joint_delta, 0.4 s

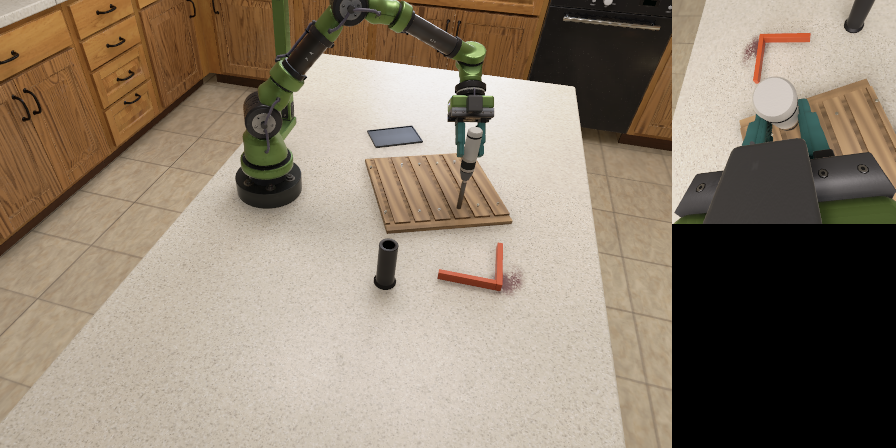R joints -28 35 -5 84 -70 89 90, 482 55 178, 19 -68 -70, -96 -27 -1, 33. Camera 465 -930 772, -22 72 -66, 95 30 1

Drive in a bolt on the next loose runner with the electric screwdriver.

R503487504511503486491491
